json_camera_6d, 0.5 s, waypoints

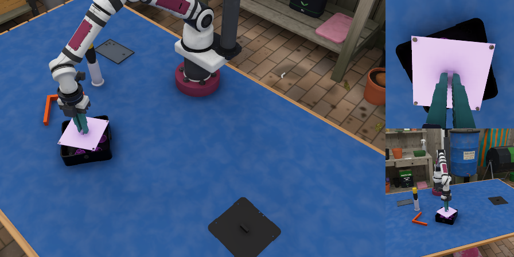R -346 1 1150, -1 65 76, 98 17 -14, 7. Camera 961, 0 -64 -77
{"arm": {"position": [-0.346, 0.001, 1.150], "rotation": [0.221, -0.740, 0.635, 0.975, 0.173, -0.137], "gripper": 0.007}}

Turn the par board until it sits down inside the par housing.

{"arm": {"position": [-0.346, 0.001, 1.152], "rotation": [-0.130, -0.750, 0.648, 0.991, -0.094, 0.090], "gripper": 0.000}}
